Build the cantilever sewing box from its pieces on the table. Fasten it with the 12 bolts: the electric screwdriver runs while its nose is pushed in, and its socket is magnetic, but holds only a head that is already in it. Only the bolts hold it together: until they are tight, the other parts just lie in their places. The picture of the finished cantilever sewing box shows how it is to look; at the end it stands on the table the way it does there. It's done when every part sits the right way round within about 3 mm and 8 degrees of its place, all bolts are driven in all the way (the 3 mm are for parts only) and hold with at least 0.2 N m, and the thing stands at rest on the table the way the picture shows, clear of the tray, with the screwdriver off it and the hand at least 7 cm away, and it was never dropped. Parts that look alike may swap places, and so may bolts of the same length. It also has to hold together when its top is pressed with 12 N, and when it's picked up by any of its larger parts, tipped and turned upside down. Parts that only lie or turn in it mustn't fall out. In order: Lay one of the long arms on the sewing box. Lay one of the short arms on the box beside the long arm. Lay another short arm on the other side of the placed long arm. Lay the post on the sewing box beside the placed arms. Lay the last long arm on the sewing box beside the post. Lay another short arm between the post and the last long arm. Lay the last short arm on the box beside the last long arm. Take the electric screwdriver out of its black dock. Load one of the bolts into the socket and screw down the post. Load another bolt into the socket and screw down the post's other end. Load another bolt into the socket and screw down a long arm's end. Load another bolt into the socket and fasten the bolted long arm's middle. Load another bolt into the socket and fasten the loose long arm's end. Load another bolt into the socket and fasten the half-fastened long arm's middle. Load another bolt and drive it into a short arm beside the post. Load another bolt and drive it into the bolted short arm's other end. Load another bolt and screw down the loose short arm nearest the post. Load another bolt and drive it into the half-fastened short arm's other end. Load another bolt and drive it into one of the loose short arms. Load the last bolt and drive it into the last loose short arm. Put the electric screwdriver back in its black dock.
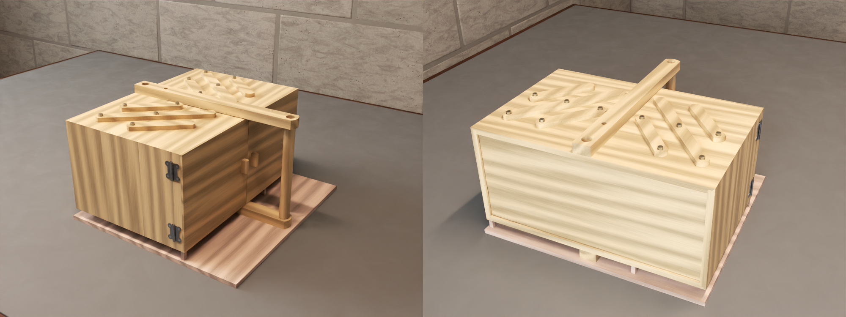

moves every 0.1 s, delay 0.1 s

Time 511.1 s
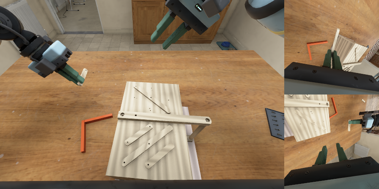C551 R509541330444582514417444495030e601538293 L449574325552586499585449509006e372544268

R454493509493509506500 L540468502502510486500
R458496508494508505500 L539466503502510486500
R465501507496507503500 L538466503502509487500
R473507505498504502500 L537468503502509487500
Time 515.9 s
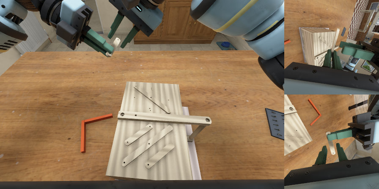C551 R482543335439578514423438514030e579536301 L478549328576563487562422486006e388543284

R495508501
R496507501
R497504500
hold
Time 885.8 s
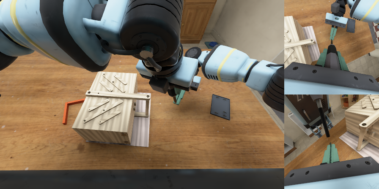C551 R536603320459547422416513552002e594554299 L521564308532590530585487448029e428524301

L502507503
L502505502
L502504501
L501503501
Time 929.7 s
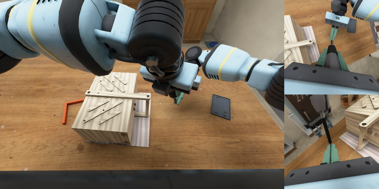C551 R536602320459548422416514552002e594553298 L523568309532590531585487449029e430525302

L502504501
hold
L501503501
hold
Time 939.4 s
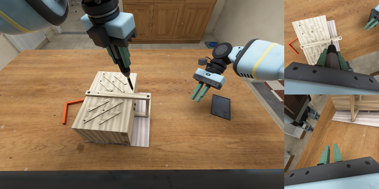C551 R560607328453569446447527581013e613545289 L483554326512599510587495450029e409526297

R527510503505514488497 L462494523495500507500e493479491
R527514502504513488507e519497486 L471504517495500506500
R528512503504513489500 L481509512497500504500e497497498
R530516500503514488500 L490516506
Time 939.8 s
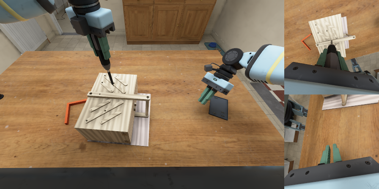C551 R572615331456581461470528591010e620544284 L467556337502600502587499450029e405523295

R528505506506514489500 L497502503
R528515499504513488500 L499509500
R529511501505513488500
R530509501505514488500
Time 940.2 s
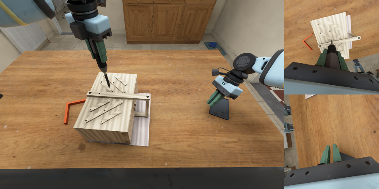C551 R584621331464590474494526596010e626542278 L464561338500600500587500450029e404524295

R530511500504514488500
R529511500504514489500 L500499499
R529510501505513489500e512503487
R530510501505513488500 Le501500500
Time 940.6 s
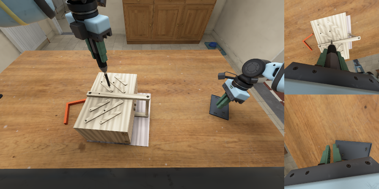C551 R597625332476596486518518597010e631541272 L464561338500600500587500450029e404524295

R530510501504514488500e508505489
R528506504505513489500 Le501492498
R527520497502512490500e506514493
R520512505504509492500 Le501493498
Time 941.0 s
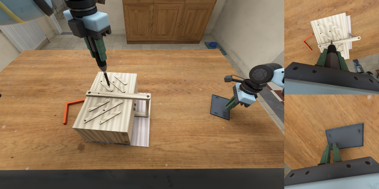C551 R610629331492600495540508591010e634541267 L464561337499600499587500450029e404524295

R514525496500506494500e502514501 L499506499498500501500
R505513504 Le500492498
R503519495
R500504502501500500500
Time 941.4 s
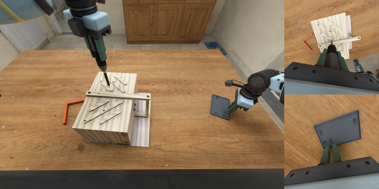C551 R616635331500600499549501587010e635544266 L464559337499600499587500450029e404522294

R500506497
hold
hold
hold
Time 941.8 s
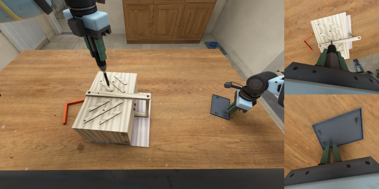C551 R616636332500600500549500587010e634544267 L464558337499600500587500450029e404521294

hold
hold
R500500500
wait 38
R500501500 L500502500
R499504500 L501507502
R498507500500501500500 L501510503
R498508500 L501508502
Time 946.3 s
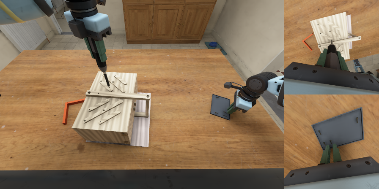C551 R616637332500600500549501587010e634545267 L464560337499600500587500450029e404522294

R499507500 L500505500
hold
hold
hold
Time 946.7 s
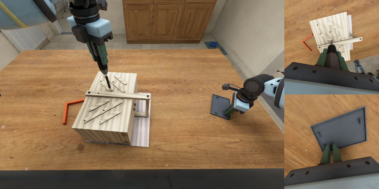C551 R615640332500600499549501587010e634546268 L464563338499600500587500450029e404524294

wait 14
R500501500
hold
R499501500
R500502500
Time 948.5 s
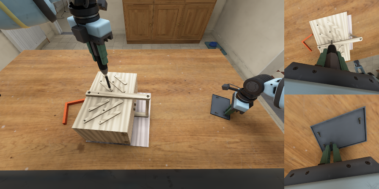C551 R615640332500600500549501587010e634546268 L464563338499600500587500450029e404524294

R500503499
R501503499
R500503500
R500503500
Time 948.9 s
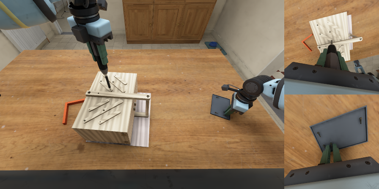C551 R615641332500600500549501587010e633546268 L464563338499600500587500450029e404524294

R500503500
R500502500
R500500500
hold
hold
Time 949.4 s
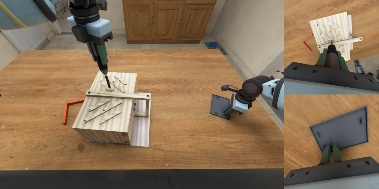C551 R615642332500600500549500587010e633547269 L464563338499600500587500450029e404524294

hold
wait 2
R500500500500500500490
hold
hold
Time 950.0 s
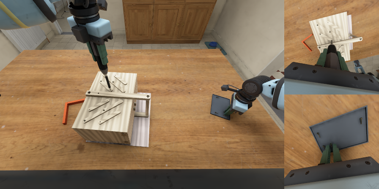C551 R615642332500600500549500587008e633547268 L464563338499600500587500450029e404524294

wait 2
R500499500
R500497500
R500494500
R500492500
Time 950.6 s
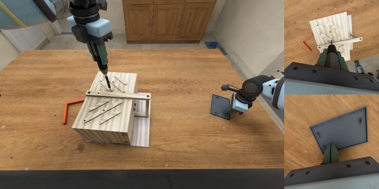C551 R615641332500600500549501587002e633546268 L464563338499600500587500450029e404524294

R501494500
hold
hold
hold
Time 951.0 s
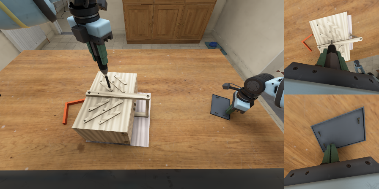C551 R615639332500600500549501587002e634546268 L464563338499600500587500450029e404524294

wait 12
L500501500
L500502500
L500504500
L500504500
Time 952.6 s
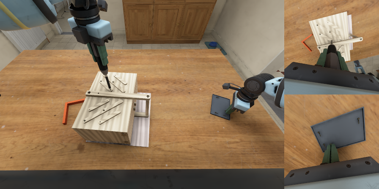C551 R615639332500600500549501587002e634546268 L464564338499600500587500450029e404524294

L500504500
L500502500
L500501499
L500501499
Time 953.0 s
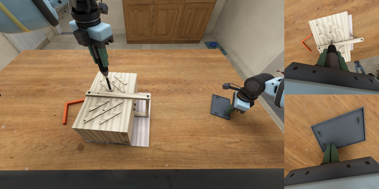C551 R615639332500600500549501587002e634546268 L464565338499600500587500450029e404525294

L500501500
L500501500
hold
L500502500
hold
L500502500
hold
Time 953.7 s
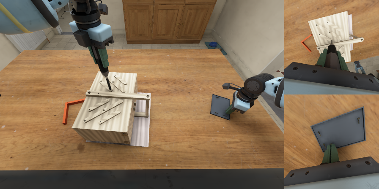C551 R615639332500600500549501587002e634546268 L464566338500600500587500450029e403525295

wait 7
Le502523505
hold
R499500500
hold
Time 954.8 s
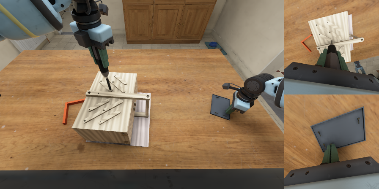C551 R615639332500600500549501587002e634546268 L464566338500600500587500450029e404531296

hold
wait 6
L500503500
L500504500
L500505500
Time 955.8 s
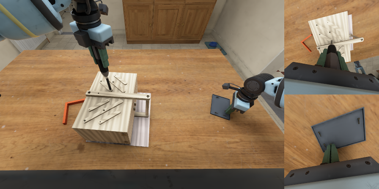C551 R615639332500600500549501587002e634546268 L464566338499600500587500450029e404531296

L500505500
L500505500
L500505500
L500505500
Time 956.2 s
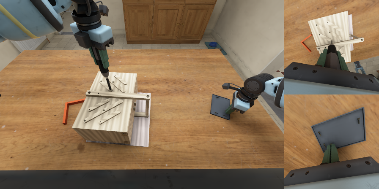C551 R615639332500600500549500587002e634546268 L464567338499600500587501450029e404531296

L500506500
hold
hold
L500506500
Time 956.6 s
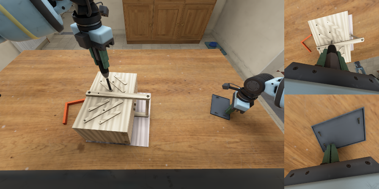C551 R615639332500600500549501587002e634546268 L464567338499600500587501450029e404532296

hold
hold
L500506501
hold
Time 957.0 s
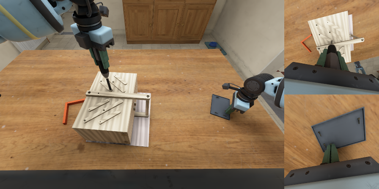C551 R615639332500600500549501587002e634546268 L464567338499600500587501450029e404532296

L500506500
hold
L499506500
hold
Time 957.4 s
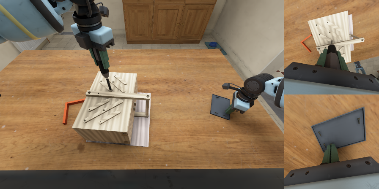C551 R615639332500600500549501587002e634546268 L464567338499600500587501450029e404532296

L500507500
hold
L500506501
hold
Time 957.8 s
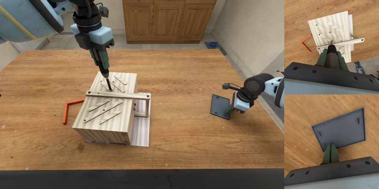C551 R615639332500600500549500587002e634546268 L464568338499600501587501450029e404532296

L500506500
L500506500
hold
hold
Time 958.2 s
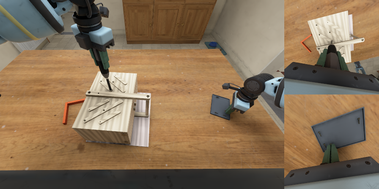C551 R615639332500600500549500587002e634546268 L464568338499600500587501450029e404532296

L500507500
hold
hold
hold
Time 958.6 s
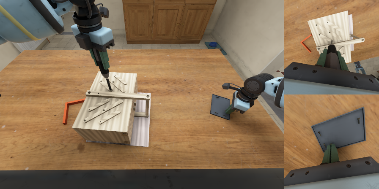C551 R615639332500600500549500587002e634546268 L464568338499600501587501450029e404532296

hold
hold
hold
hold
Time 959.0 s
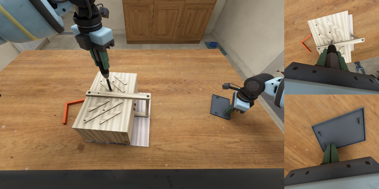C551 R615639332500600500549500587002e634546268 L464568338499600500587501450029e404532296

hold
L500506501
hold
L500507500
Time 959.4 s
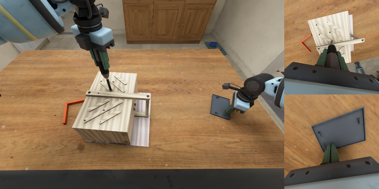C551 R615639332500600500549500587002e634546268 L464568338499600500587501451029e404532296

hold
hold
hold
hold
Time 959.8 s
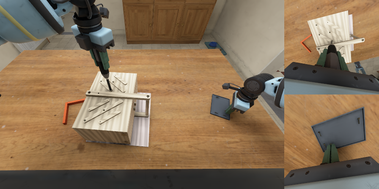C551 R615639332500600500549500587002e634546268 L464568338499600501587501450029e404532296

hold
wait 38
R500497501 L500503500
R499492500 L500499500e499494499
R494485499501500502500 L500490500e500485498
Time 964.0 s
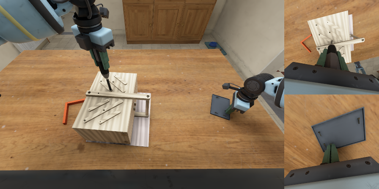C551 R615638332500600500549501587002e634546268 L464568338499600500587501450029e404532296

R487479498502499504500e505492491 L500482499e501479496
R476474498503497508500 L505475497500500498500e503475496
R467474496504496511500e506491489 L512475497499500495500
R462478492504495513500 L523484495497500492500
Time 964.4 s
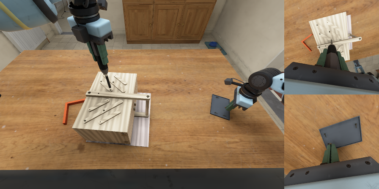C551 R609630332493600503548500588002e636543264 L465561338501600500587499450029e404524295

R458472495505495515500 L536482494498501488500
R458475492504494515500 L543490492497501485500
R458473494505494515500 L547492492497501483500
R457473494505495515500 L549492491497500483500
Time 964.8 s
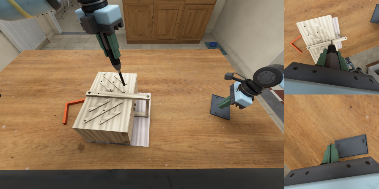C551 R592619329473596508540504592002e639542259 L479555335517598496585483450029e409523296

R455473493505495515500 L549492490497500483500
R457473493505495515500e501497497 L549491489497501482500
R459474493505495515500 L548492489497501482500
R459474493505494515500 L543495490497500484500
